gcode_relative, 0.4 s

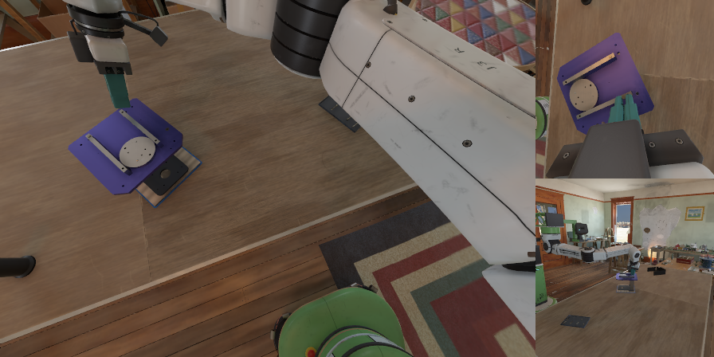R 893 366 172, -24 38 -89, 95 28 -14, 6. Base. Head -20 68. Camera 495 176 495, 34 -13 -93, -34 -94 0

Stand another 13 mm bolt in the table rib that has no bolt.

G91 G1 X0.3 Y3.4 Z-8.9 A0.5 B0.2 C0.1 S0.0
